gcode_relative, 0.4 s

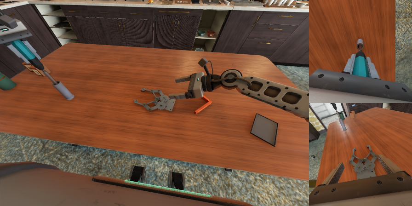R 476 -37 904, 20 85 -49, 97 -23 0, 103. L 457 585 1014, 0 0 -100, -89 46 0, 30. Base. Head 8 52. Camera 115 11 1241, 61 8 -79, 14 -99 0

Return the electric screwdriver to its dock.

T2 G91 G1 X-1.1 Y-1.3 Z-48.3 A0.0 B0.0 C0.0 S20.1
